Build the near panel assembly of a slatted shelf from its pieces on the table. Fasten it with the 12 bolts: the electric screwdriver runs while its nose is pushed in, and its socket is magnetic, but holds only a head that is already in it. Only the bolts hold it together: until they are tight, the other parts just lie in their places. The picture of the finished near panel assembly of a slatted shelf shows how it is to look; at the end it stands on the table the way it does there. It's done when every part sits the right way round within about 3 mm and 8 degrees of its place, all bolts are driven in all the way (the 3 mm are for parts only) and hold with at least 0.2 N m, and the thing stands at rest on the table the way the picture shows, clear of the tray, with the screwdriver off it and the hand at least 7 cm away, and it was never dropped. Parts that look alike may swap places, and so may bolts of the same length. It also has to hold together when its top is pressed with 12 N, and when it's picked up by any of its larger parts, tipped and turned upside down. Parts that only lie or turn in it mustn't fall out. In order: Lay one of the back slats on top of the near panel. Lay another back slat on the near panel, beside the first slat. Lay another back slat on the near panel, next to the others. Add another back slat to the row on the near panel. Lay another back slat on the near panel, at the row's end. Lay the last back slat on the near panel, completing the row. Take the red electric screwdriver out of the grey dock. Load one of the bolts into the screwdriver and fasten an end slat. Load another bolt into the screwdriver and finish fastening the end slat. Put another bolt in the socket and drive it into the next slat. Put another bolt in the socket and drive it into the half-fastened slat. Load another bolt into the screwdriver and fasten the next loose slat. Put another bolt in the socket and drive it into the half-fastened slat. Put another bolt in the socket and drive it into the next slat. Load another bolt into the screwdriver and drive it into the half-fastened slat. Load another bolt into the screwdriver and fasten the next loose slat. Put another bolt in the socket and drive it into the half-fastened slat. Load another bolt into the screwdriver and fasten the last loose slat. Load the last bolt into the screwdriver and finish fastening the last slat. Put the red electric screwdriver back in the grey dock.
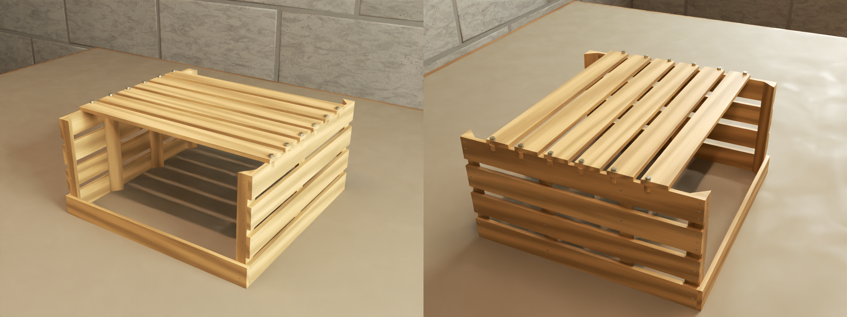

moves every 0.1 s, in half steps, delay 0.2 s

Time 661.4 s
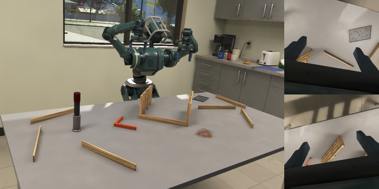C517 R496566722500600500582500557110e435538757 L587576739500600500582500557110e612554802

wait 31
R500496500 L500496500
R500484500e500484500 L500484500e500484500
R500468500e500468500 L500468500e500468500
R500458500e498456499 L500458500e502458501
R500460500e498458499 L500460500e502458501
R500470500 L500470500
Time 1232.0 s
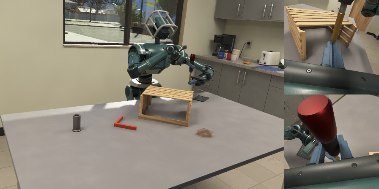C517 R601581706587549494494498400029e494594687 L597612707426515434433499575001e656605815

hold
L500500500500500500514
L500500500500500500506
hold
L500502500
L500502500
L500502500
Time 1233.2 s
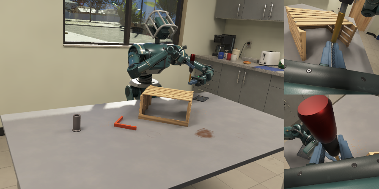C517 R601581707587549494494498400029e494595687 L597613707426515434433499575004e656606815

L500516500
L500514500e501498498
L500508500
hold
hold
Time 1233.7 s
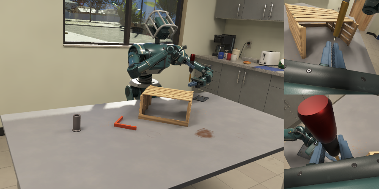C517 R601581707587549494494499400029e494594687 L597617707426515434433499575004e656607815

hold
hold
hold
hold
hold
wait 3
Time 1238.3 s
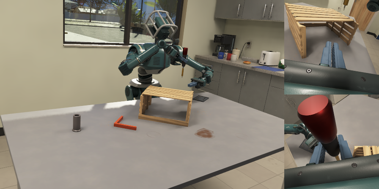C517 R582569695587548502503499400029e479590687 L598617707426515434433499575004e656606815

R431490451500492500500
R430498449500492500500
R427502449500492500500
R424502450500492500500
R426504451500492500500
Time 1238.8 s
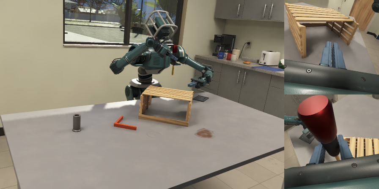C517 R561567680587548510512499401029e460590692 L597617707426515434433499575004e656606815

R428508452500492500500
R428512452502492501500
R426514451502492501500
R428518452500492500500
R431522456500490500500
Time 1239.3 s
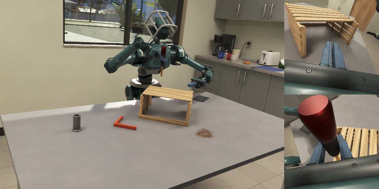C517 R541569667586548517520499402029e450590697 L597617707426515434433499575004e656606815

R434526457500490500500
R439530460500492500500
R454528467501492503500
R469522477501494503500
R486514488
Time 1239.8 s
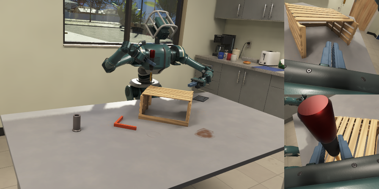C517 R524576656585548524528499404029e448591699 L597617707426515434433499575004e656606815

R496508495
R499502497500500500500
hold
hold
hold
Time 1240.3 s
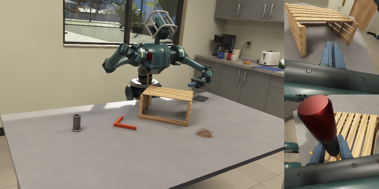C517 R522578654584548525529500404029e448591698 L597617707426515434433499575004e656606815

hold
hold
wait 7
R499498502
R501502507 L496500498501500498500
R501506516 L489498495
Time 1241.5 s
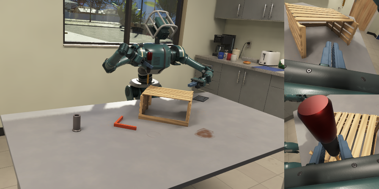C517 R522578654584548525529500404029e448591698 L597617707426515434433499575004e656606815

R499516529 L474492485502502496500
R499522538 L459486475505506496500
R500524536 L445480467505506496500
R502522528 L438478464505506494500
R502516514 L431476460505506494500
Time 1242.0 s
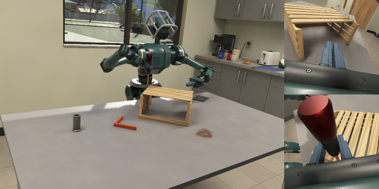C517 R522582661584548525529499404029e440591704 L591615702425519437435499576004e655603807

R500512504 L424472455505506494500
R497508501 L422474451505506494500
R497506501 L421474448504506493500
R500504500 L422482451505506491500
R500502500 L423488454506506492500
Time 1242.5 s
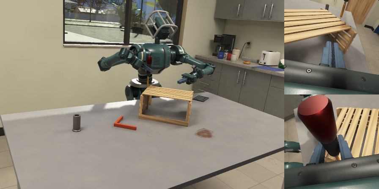C517 R522586663584548525529500404029e438590707 L571608690423526442440499580004e649592785

L428494457505504494500
R499500502 L434502457504504493500
L443512462504506493500
L453518469503506495500
L468522479502504496500
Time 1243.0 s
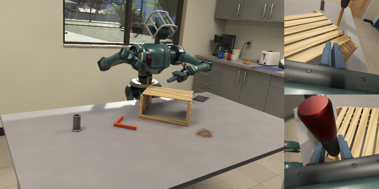C517 R522587664584548525529499404029e437590707 L552606678422534448444499583004e635586767

L480522487502502496500
L489516495
L496508500
hold
L500500500
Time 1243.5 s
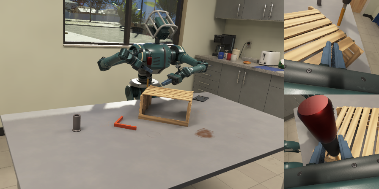C517 R522587664584548525529500404029e437590707 L545611674421537451447499585004e629588763

hold
hold
hold
R500498500
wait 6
R500500500
hold
R498502499
R498502499
R500502500
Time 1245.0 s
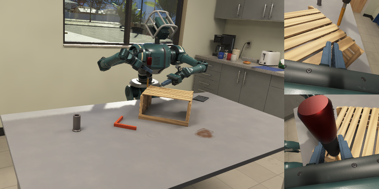C517 R522588663584548525529500404029e438590707 L545611674421537451447499585004e629588763

R499504502
R499504502
R500504500
R500506500
R501506498
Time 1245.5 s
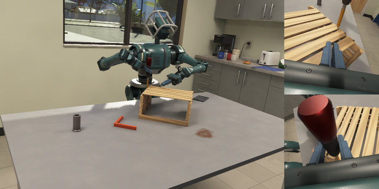C517 R522588664584548525529499404029e437590707 L545611674421537451447500585004e629588763

R501506498
hold
hold
R501506498
hold
R501508498
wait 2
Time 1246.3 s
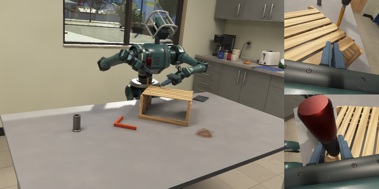C517 R522588663584548526529500404029e437591707 L545611674421537451447499585004e629588763

R500506500
hold
R500506500
hold
hold
R499508497
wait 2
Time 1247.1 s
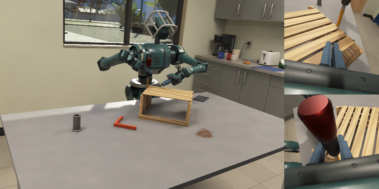C517 R522589663584548525529499404029e437591707 L545611674421537451447499585004e629588763

hold
hold
hold
R500508500
hold
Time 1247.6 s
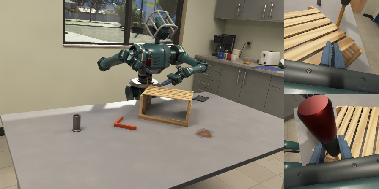C517 R522589663584547526529499404029e437591707 L545611674421537451447500585004e629588763

hold
hold
R500508500
hold
hold
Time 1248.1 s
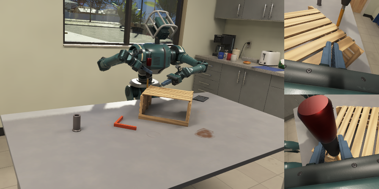C517 R522589663584547525529499404029e437591707 L545611674421537451447499585004e629588763

R500508500
hold
R498508499
R499508497
hold
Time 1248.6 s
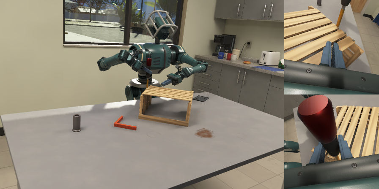C517 R522589663584547525529499404029e437591707 L545611674421537451447499585004e629588763

R501510498
hold
hold
hold
hold
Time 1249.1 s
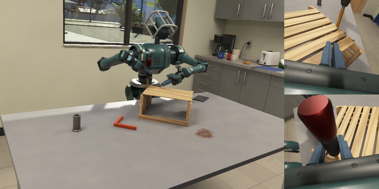C517 R522589663584547526529499404029e437591707 L545611674421537451447500585004e629588763

hold
L500502500
hold
L500504500
L500508500
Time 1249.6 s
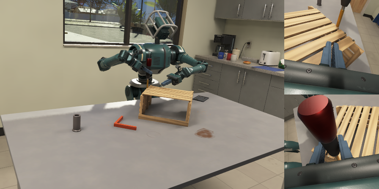C517 R522589663584547526529499404029e437591707 L545611674421537451447500585004e629588763

L500510500
L500510500
L500508500
R498510499 L500508500
L500506500
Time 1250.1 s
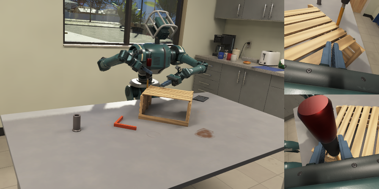C517 R522589663584547526529499404029e437591707 L545613674421537451447499585004e629589763

R501508498 L500504500
L498504499
R500508500 L498506499
hold
R502508501 L501504498
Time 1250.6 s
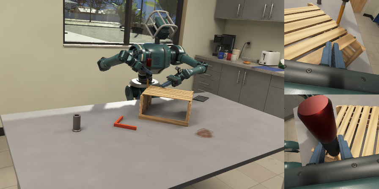C517 R522590663584548526529500404029e437591707 L545615674421537451447499585004e629590763

L503506499
R500508500
hold
hold
hold
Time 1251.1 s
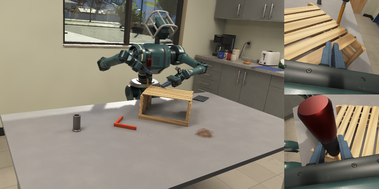C517 R522590663584548525529499404029e437591708 L545615674421537450447500585004e629590764

hold
hold
R501508498
hold
hold
